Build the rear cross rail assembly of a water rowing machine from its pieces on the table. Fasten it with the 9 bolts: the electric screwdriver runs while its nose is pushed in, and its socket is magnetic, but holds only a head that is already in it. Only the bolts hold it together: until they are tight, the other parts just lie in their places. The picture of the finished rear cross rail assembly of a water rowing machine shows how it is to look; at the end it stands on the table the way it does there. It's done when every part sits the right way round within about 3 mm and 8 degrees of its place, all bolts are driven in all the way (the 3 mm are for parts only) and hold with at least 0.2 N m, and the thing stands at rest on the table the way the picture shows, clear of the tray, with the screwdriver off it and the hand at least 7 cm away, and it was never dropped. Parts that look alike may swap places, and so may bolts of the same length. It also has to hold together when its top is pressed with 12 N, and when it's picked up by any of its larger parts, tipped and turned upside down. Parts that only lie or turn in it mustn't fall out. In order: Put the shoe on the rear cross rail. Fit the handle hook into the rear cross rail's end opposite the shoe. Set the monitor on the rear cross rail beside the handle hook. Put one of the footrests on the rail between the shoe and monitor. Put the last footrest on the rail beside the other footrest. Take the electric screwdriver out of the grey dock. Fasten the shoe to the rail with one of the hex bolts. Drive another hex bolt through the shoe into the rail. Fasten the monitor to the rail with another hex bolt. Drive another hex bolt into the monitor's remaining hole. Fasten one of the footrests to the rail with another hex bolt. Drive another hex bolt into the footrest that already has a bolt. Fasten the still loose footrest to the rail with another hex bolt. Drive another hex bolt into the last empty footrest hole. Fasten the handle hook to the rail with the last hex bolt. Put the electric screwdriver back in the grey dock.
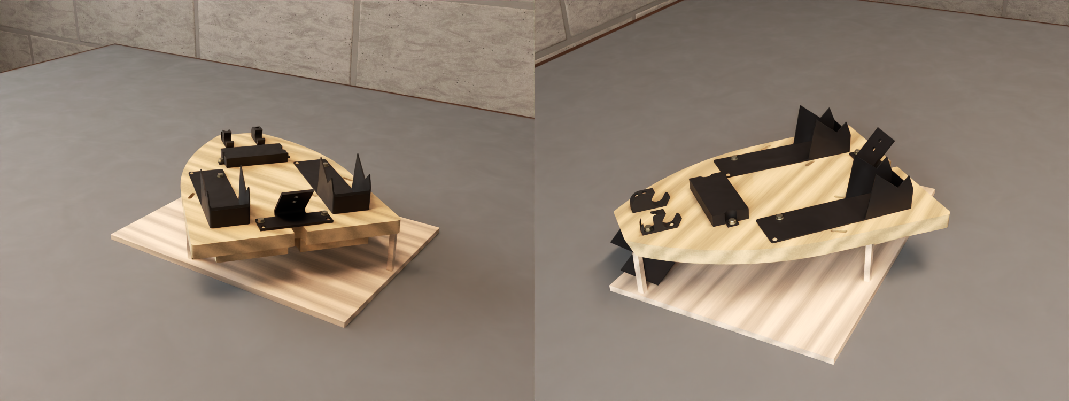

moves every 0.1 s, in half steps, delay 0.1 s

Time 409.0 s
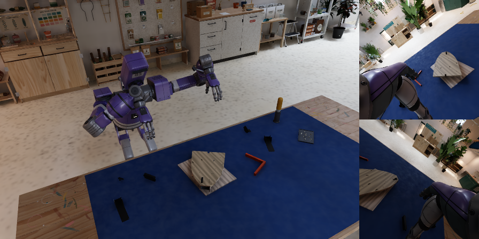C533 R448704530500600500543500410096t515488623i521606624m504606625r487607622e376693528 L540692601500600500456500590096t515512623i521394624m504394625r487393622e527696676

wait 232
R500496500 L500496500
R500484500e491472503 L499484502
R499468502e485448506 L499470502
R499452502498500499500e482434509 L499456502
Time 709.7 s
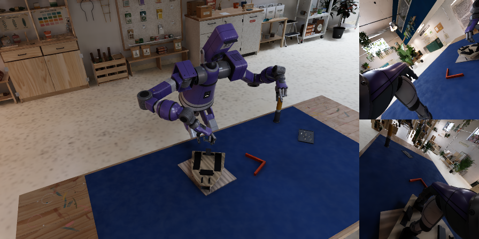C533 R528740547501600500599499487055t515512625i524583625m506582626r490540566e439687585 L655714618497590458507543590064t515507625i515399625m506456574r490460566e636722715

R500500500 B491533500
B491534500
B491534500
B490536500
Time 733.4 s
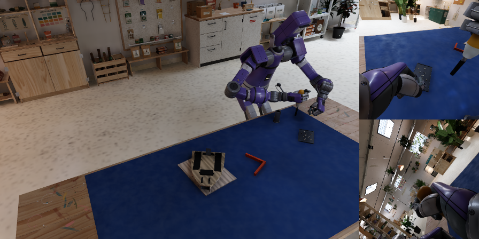C533 R705706621596488524523491403000t535562604i520535572m505535571r491530567e582705641 L717752627440579512487475596000t535435602i521458564m505460564r490462558e765731713

B544509500
B531507500
B518504501
hold
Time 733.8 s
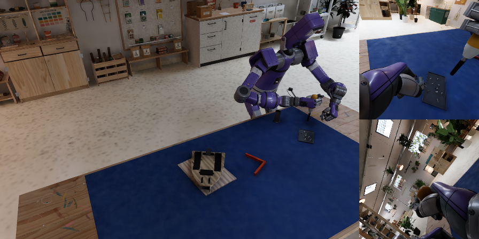C533 R718706605596488524523491403000t535562604i520535572m505535571r491530567e594705626 L729753611440579513488475596000t535435602i521458564m505460564r490462558e777731698

hold
hold
hold
hold
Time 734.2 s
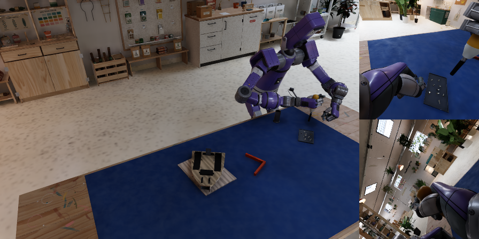C533 R718706605596487524523491403000t535562604i520535572m505535571r491530567e595705625 L729752611440579512487475596000t535435602i521458564m505460564r490462558e778731697

hold
hold
hold
R500500500
hold
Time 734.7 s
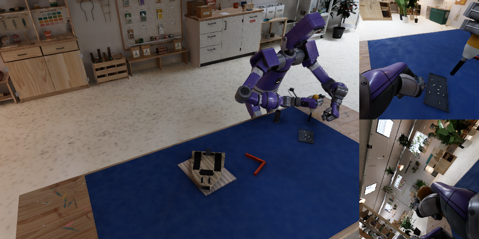C533 R718706605596488524523491403000t535562604i520535572m505535571r491530567e595705624 L730752610440579512487475596000t535435602i521458564m505460564r490462558e778731697

Rm502506480
R500512500 L500510500
R500530500 L499522502
R500550500m501506480 L497534501
R500562500 L498538499
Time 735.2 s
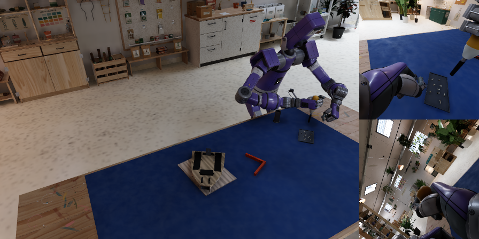C533 R718709605596488524523491403000t535562604i520535572m506535571r491530567e595707625 L730754610440579512487475596000t535435602i521458564m505460564r490462558e778732697

R501558503 L500536500
R501542503 L500530500
R500524500 L499518502
L500508500
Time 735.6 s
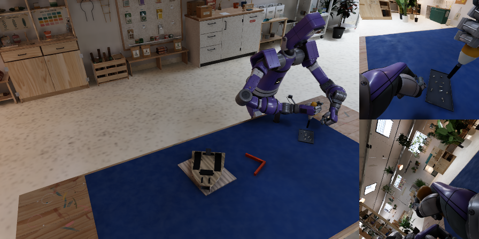C533 R718720605596487524523491403000t535562604i520535572m506535571r491530567e597712627 L729762610440579513487475596000t535435602i521458564m505460564r490462558e776734699

hold
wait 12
Ri501507481m500506480
hold
hold
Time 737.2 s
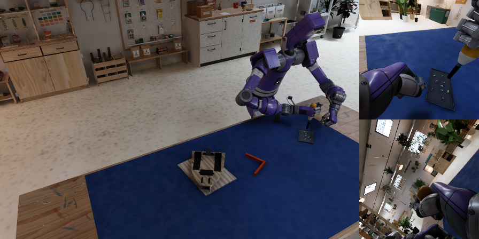C533 R718721605596488524523491403000t535562604i520535572m506535571r491530567e597713627 L729763610440579512487475596000t535435602i521458564m505460564r490462558e776735699

hold
Rm501506480
hold
hold
hold
Ri502507481
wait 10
Rm502506480
hold
hold
hold
hold
hold
Rm501506480
hold
hold
hold
hold
hold
hold
hold
hold
hold
Rm500506481
R501494504499496497500 L495502509501494498500
R503488511496492492500 L488506523503484497500
R503480522494482485500 L481512544506472496500
R501478534494472481500 L474518561504460493500
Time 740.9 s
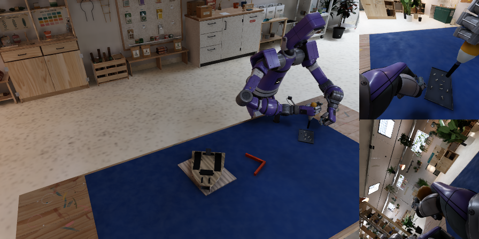C533 R719720606595484528527489404000t535562604i520535572m505535571r491530567e598713627 L728764613440580509480474594000t535435602i521458564m505460564r490462558e776736701

R502490545492462485500 L470522572499450496500
R501510555494452494500m501506481 L468522580494444500500
R499532554496452505500 L471520575488446504500
R500548544499460516500 L475516563485452508500
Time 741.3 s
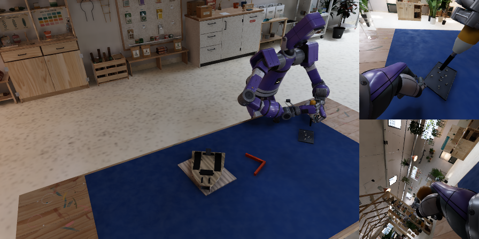C533 R718719617581478554551482416000t535562604i520535572m505535571r491530567e601711623 L722768627442580486447476581000t535435602i521458564m505460564r490462558e770743718

R500552532499470521500t499512492 L481514551484462510500
R500544519500480519500 L489512534487472506500
R499528510500488513500 L494508519492484504500
R501512504e508488490
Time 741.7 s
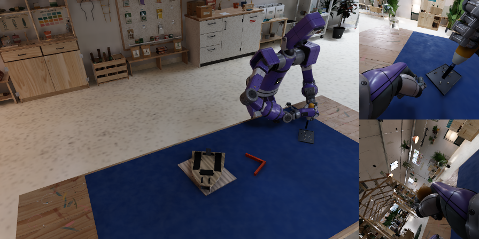C533 R718729624571486569568489427000t535562604i520535572m505535571r491530567e604707619 L719770636444575464429480568000t535435602i521458564m505460564r490462558e759747737

hold
R503498499497500503500 L500500500500500500500
hold
L500500500
